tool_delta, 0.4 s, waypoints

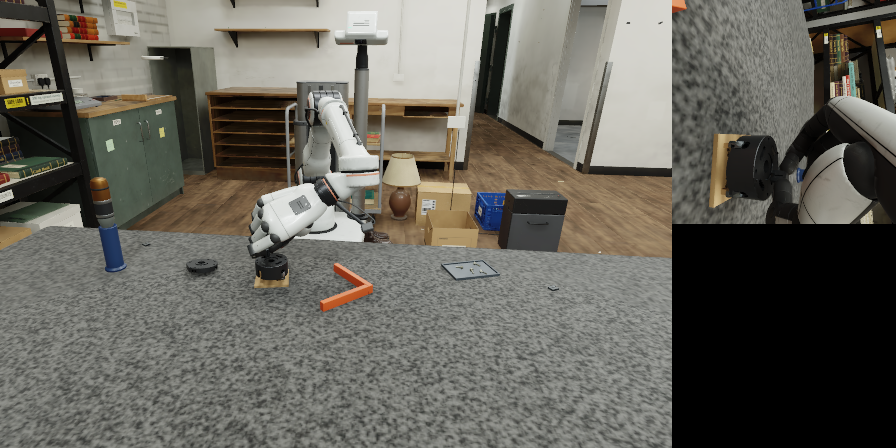R -167 425 906, -57 72 40, -63 -7 -77, 0, tips 24 51 154, 26 80 156, 9 62 93, -14 58 83, -30 58 75. Base. Camera 487, 0 36 93, 100 -1 0

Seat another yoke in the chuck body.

R499501500500505501500t502514494i503486493m500502496r499502497l500501497 B500500500
